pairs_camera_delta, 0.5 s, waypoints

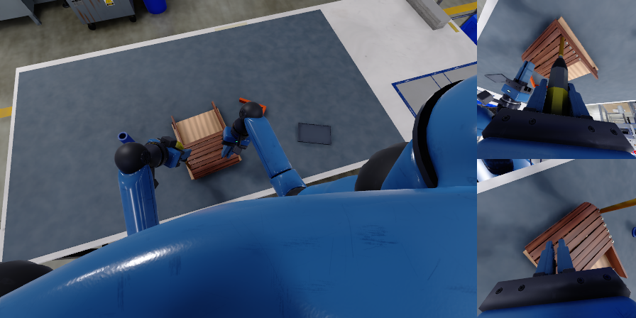R -48 -22 863, -40 56 73, -91 -18 -36, 11. L -188 -30 722, 26 -12 96, -88 -44 18, 38. Base. Camera 880, 0 -37 -93

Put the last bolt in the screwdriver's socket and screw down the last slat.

R: position x=+0 y=+0 z=+0 | L: position x=+2 y=-2 z=+0 grip=-10 | base forward=+0 left=+0 turn_left=+0.0
